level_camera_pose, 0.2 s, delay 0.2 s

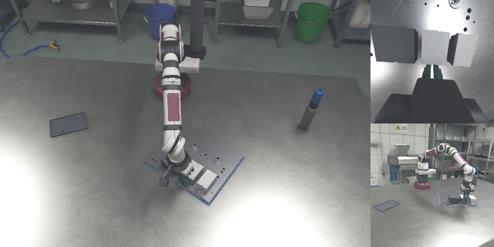R -2 931 539, 13 99 8, 80 -5 -60, 6. Camera 965, 0 76 65, 100 0 0
R500733385513599508580495440006

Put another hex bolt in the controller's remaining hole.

R500734385513599508580495440021
